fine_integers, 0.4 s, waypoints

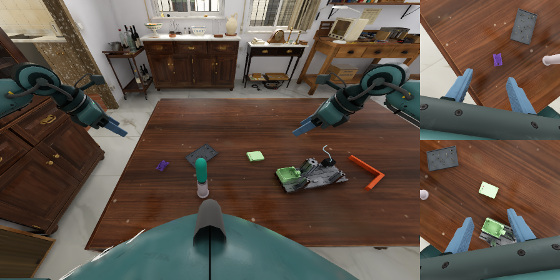R 481 -314 260, 30 30 -91, 71 -70 1, 60. L 480 315 258, 29 -29 -91, -71 -70 0, 60. Base. Head 0 45. Camera 111 1 570, 71 0 -71, 0 -100 0
48052,-31418,25995,-26944,-11248,-5977,6003,48010,31522,25808,26955,-11283,5889,6010,0,0,0,-6,7867

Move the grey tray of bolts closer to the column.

48048,-31482,25934,-26967,-11221,-5957,6003,48011,31435,25846,26965,-11291,5886,6010,0,3614,0,-5,7865
